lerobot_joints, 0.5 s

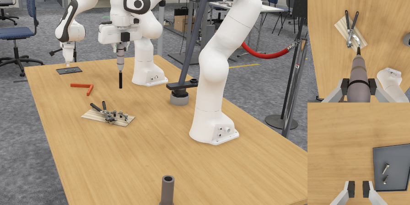R joints 12 23 -39 139 46 28 118, 471 -602 837, 7 6 -100, -7 -100 -7, 13. L joints 27 -25 15 142 8 62 -43, 360 78 1104, 0 -1 -100, -98 -18 0, 32. Camera 856 1509 1522, -39 -83 -41, -91 41 4
{"right_j1.pos": 12.3, "right_j2.pos": 23.3, "right_j3.pos": -38.7, "right_j4.pos": 139.1, "right_j5.pos": 45.9, "right_j6.pos": 27.5, "right_j7.pos": 118.1, "right_grip.pos": 17, "left_j1.pos": 26.9, "left_j2.pos": -25.4, "left_j3.pos": 14.9, "left_j4.pos": 142.3, "left_j5.pos": 7.6, "left_j6.pos": 62.2, "left_j7.pos": -43.0, "left_grip.pos": 40}

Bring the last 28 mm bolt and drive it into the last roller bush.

{"right_j1.pos": 5.2, "right_j2.pos": 32.4, "right_j3.pos": -36.2, "right_j4.pos": 134.5, "right_j5.pos": 59.7, "right_j6.pos": 23.0, "right_j7.pos": 113.8, "right_grip.pos": 17, "left_j1.pos": 26.9, "left_j2.pos": -25.4, "left_j3.pos": 14.9, "left_j4.pos": 142.1, "left_j5.pos": 7.5, "left_j6.pos": 62.4, "left_j7.pos": -42.9, "left_grip.pos": 0}
